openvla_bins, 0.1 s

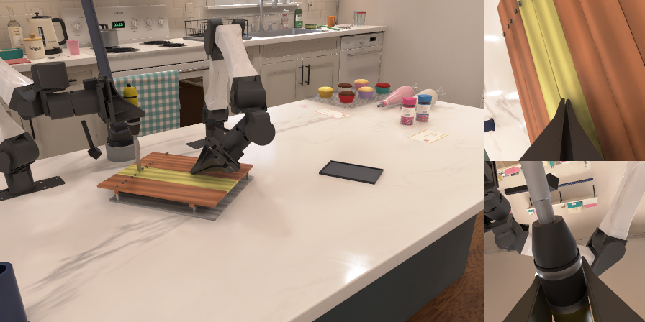R -251 -117 1000, 89 -21 41, -46 -32 83, 32. L -117 23 1017, -71 70 -5, 59 63 50, 2. Camera 1209, -3 -93 -37

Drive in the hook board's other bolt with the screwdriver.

128 128 128 128 128 129 73 128 128 128 128 128 128 6
